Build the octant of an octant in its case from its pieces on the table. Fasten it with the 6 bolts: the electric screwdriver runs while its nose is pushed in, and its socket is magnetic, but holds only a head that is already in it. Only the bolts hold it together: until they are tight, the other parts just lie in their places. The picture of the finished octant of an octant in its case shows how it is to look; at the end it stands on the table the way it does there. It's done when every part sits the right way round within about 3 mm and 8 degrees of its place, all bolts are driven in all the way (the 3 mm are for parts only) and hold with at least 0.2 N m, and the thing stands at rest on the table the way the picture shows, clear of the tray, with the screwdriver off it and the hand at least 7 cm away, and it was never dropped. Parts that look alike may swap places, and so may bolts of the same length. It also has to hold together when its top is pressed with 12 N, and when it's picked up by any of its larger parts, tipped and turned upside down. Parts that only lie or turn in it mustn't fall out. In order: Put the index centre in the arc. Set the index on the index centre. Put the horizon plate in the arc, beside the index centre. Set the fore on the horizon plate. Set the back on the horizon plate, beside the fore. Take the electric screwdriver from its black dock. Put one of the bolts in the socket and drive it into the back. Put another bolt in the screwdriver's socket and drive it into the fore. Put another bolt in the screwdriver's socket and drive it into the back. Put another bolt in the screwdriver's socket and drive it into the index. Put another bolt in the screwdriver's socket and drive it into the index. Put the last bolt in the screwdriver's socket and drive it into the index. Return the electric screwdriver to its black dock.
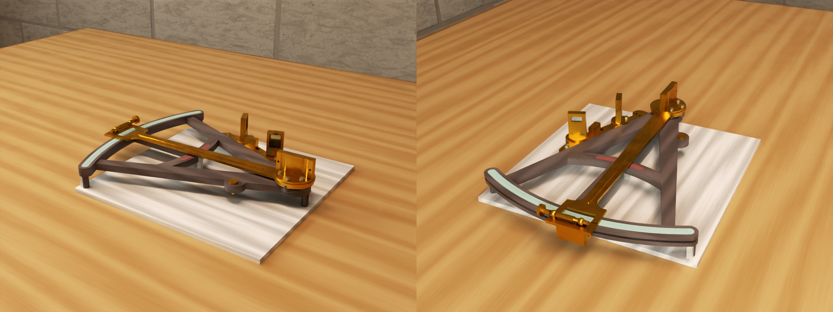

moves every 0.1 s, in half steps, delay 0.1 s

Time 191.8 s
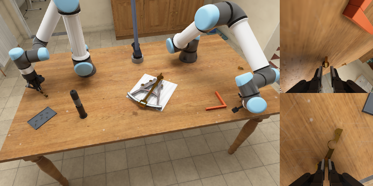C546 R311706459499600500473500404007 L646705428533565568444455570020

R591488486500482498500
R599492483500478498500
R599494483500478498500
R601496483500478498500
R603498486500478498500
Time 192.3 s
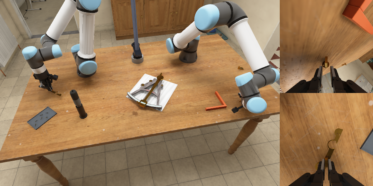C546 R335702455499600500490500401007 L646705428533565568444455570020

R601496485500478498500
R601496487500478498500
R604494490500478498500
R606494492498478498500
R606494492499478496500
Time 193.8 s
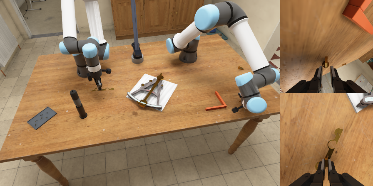C546 R421698452498600500550501414007 L646705428533565568444455570020

R601498516500478498500
R600496520501478496500
R604494522501478496500
R602496524502478498500
R602496524502478498500
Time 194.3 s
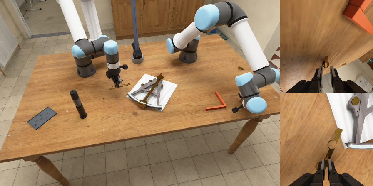C546 R449697457498600500567501426007 L646705428533565568444455570020

R601496526501480496500
R603496528501478496500
R601496528500478498500
R597496525500480498500
R584502523500482498500
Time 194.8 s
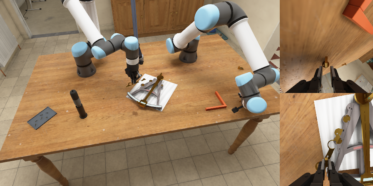C546 R477696465498600500581501441007 L646705428533565568444455570020

R568510519500484498500
R549516513501490496500
R533518507500494498500
R518516504
R508512501
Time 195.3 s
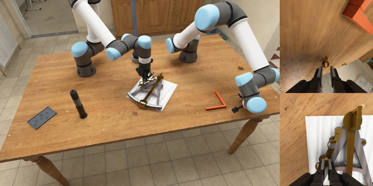C546 R494699470498600499588501452007 L646705428533565568444455570020

R502504500500500498500
hold
R500500498
hold
hold
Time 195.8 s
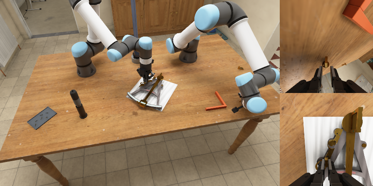C546 R495700470499600499588501452007 L646705428533565568444455570020

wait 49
R500502502
R501506504499500496500
R501508504499500494500
R502510502499500496500
R500508502
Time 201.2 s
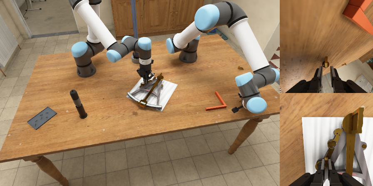C546 R495701471502600499588498452007 L646705428533565568444455570020

hold
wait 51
R500502498
R500504498502500502500
hold
hold
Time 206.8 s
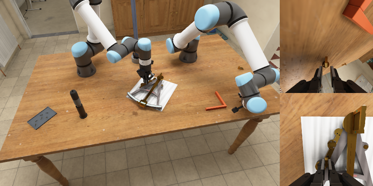C546 R495703471501600499588498452007 L646705428533565568444455570020

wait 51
R500502500
R500504500
R500504500
R500504500
hold
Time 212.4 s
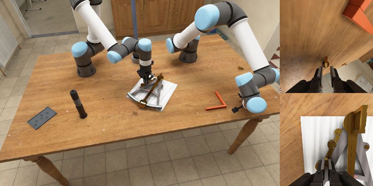C546 R495703471501600499588499452007 L646705428533565568444455570020

hold
hold
R500502498500498500500
hold
R502504502500502500500
R500504502500504500500
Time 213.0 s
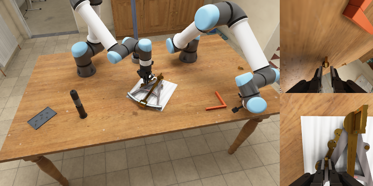C546 R495703471501600499588499453007 L646705428533565568444455570020

R498504502
R496502501500500500500
R496502499500496500500
R498504498
R500504498
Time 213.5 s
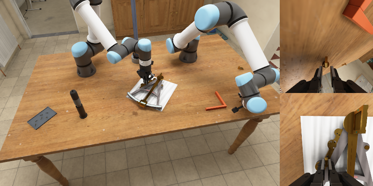C546 R495703471502600499588498453007 L646705428533565568444455570020

hold
R500502500500502500500
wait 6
R498506500
hold
R498508500500500502500
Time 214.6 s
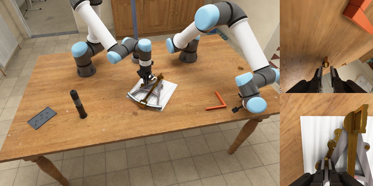C546 R495704471501600499588499452007 L646705428533565568444455570020

R498508502501500504500
hold
hold
R498510502
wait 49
R498508500
R500506500
R500504500500500500514
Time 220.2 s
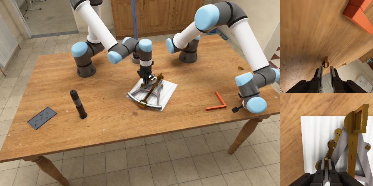C546 R495704471500600500588500452007 L646705428533565568444455570020

hold
hold
R500502500
R500504500
hold
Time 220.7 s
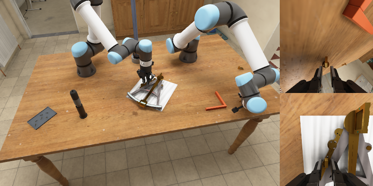C546 R495704471500600500588500452021 L646705428533565568444455570020

hold
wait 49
R500496500
R498490500
R495480495502500500500
R487470492504500503504
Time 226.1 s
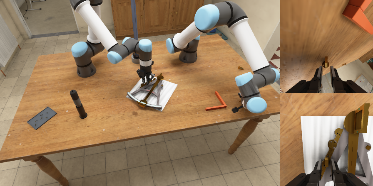C546 R495704471500600500588500452021 L646705428533565568444455570020

R476458487507500505500
R466450481511502506506
R458442470517502506500
R448440465519502507505
R439440459521502507500
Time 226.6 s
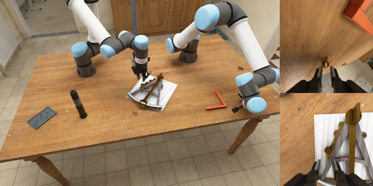C546 R486690465496599510587509452035 L646705428533565568444455570020

R433442459524502505505
R433444459524504503500
R433446459522504503504
R433450459522504501500
R431452456524504499505
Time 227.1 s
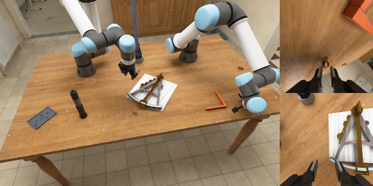C546 R467675453494595530586520453044 L646705428533565568444455570020

R429456456524504499500
R428460454525506497505
R428462454523506493500
R428464454523506493504
R426466452523508491500
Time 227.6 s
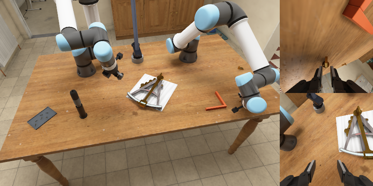C546 R450664443500588547585525453054 L646705428533565568444455570020

R426468452524508489505
R426470452522510489500
R422472449520510487503
R424478449518510484500
R426484448518510484500
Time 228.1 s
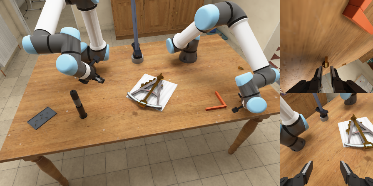C546 R427655428517575564583524450066 L646705428533565568444455570020

R426486448519512482500
R428490448517514480500
R428498448515514480500
R426510450515514480505
R430528452513516478500
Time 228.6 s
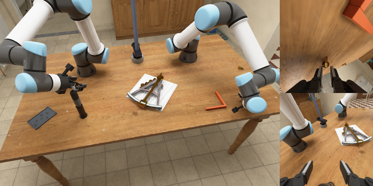C546 R407652414537561570580517443066 L646705428533565568444455570020

R439542457511516477500
R447558462509518477497
R458566468507518477500
R471572478507518479500
R484570488505516480500
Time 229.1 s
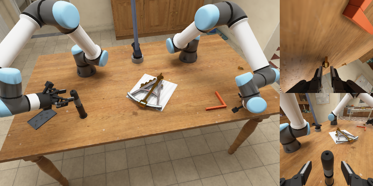C546 R392667404560544567573505432071 L646705428533565568444455570020

R500560500502514484500
R513550510501510490500
R518536517501506496500
R519524521
R518512519
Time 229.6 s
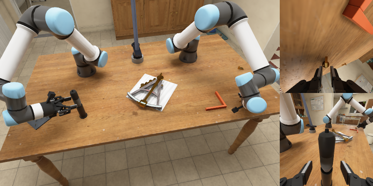C546 R394681406570535562566500425068 L646705428533565568444455570020

R511508512
R505504507500500500500
hold
hold
hold
hold
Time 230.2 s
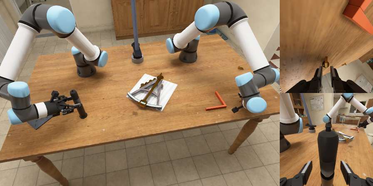C546 R396682408570535562566500425068 L646705428533565568444455570020

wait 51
L501502504504502501500
L505504507506502501500
L507506507508500501500
L507506509506500501500
L505508509506500501500
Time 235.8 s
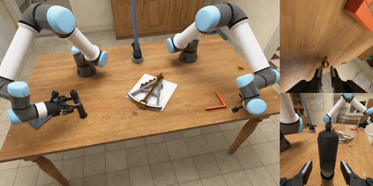C546 R396682408570535562566500425068 L647706430533562571445452568020

L505506509
L505506509
L503506508
L503506506
L503506506
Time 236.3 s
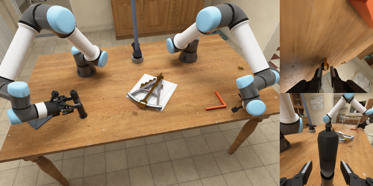C546 R396682408570535562566500425068 L648708432533561572445450567020

L501506504
hold
L500504500
L500506500
L500506500
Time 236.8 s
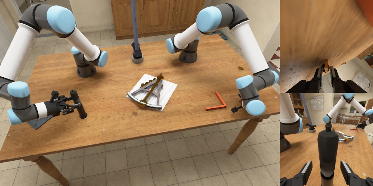C546 R396682408570535562566500425068 L649710433533561572445450567020

hold
L500502500
hold
L500500500
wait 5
L500500500500500500480
hold
hold
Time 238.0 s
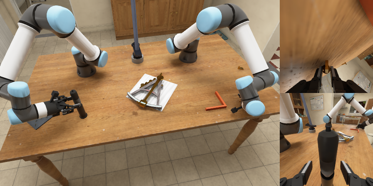C546 R396682408570535562566500425068 L649710433533561572445450567012

hold
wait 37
L500496500
L500490500
L494480501496500497500
L482474502493500495500
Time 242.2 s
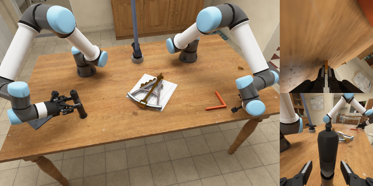C546 R396682408570535562566500425068 L649709433533561572445450567006

L466470501487500490500
L451472503482500485500
L433476505472498482500
L415480505465498479500
L408486506463498479500
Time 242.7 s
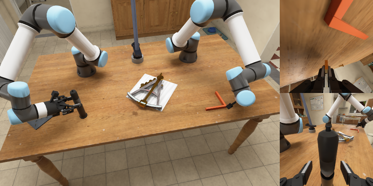C546 R396682408570535562566500425068 L638702434540567563440468573006

L406488507460498480500
L406490509460496484500
L404488509457496486500
L404492509457496488500
L404494511459496492500
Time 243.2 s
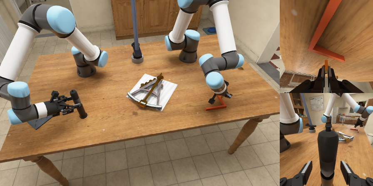C546 R396682408570535562566500425068 L612699436552577536435508576006

L405494513458496496500
L407492518458494500500
L410492522459494503500
L408492526459496505500
L407494528458496508500
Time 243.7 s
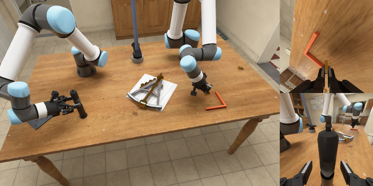C546 R396682408570535562566500425068 L586697440554584506433539563006

L409496530458494510500
L411496532460494513500
L411494532461496517500
L411494534463496519500
L410494540465496521500
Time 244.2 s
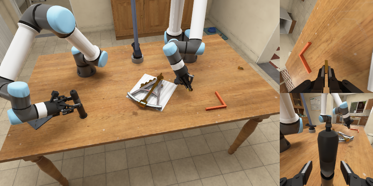C546 R396682408570535562566500425068 L560695449546585475425553541006

L411496544466496526500
L411498546468498528500
L415498547470498528500
L417498549471498532500
L419502549473498535500
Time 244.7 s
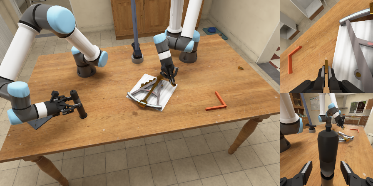C546 R396682408570535562566500425068 L536693461528581449413544521006

L418504551475500537500
L418504553477500537500
L422504552481502538500
L434510543485502534500
L443518535488502529500
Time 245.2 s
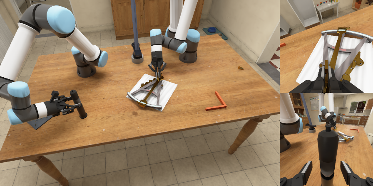C546 R396682408570535562566500425068 L514694476503572431402516513006

L460522525491502521500
L476522515494502513500
L487520504497502508500
L494516499
L498510498
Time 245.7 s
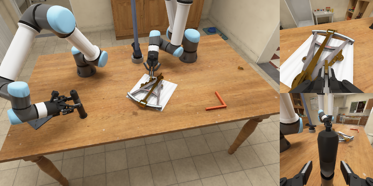C546 R396682408570535562566500425068 L504698483489566426401499513006

hold
hold
hold
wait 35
L500504502498500498500
L498508502
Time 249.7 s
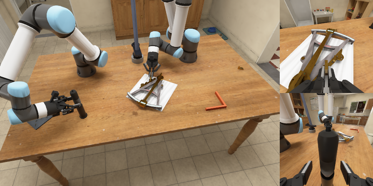C546 R396682408570535562566500425068 L504700482489566426401499514006

hold
L500502500
hold
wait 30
L500502500
L500504500
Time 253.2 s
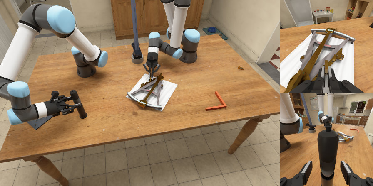C546 R396682408570535562566500425068 L504701482490566425401500514006

L500506500
L500506500
L500504500
L500504500
L500504500
